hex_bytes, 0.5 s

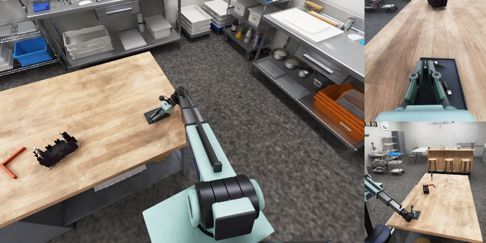R -177 874 647, -75 41 -52, -56 1 83, 10. Base. Camera 899, 0 82 58, 100 0 0

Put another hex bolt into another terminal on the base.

9DA81E94181B6E27E6FFF800800800
